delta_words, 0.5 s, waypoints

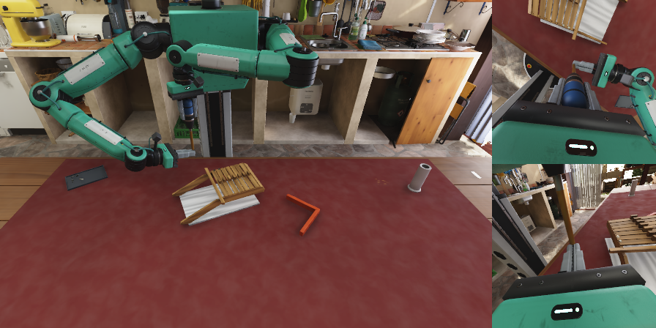R -212 583 855, 83 22 51, 52 0 -85, 2. L -204 419 859, -1 100 0, -85 -1 -52, 36. Base. Camera 700, 0 60 80, 100 -1 0

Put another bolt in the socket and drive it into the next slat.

R left 1 tipnear 2 tipleft 3 close 1 L down 4 cw 1 close 36 B500500500
